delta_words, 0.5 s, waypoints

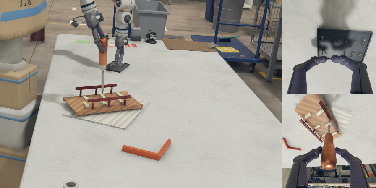R -103 504 1774, 40 92 -5, 12 0 99, 29, tips 0 -24 145, 0 22 145. L -46 708 2226, -2 100 -7, 22 7 97, 9, tips 0 13 130, 0 -12 130. Base. Camera 739, 3 36 93, 100 -9 0

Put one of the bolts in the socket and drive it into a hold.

R left 2 up 2 away 3 close 15t500524490i500467485 L right 0 close 1t500500500i500500500 B500500500
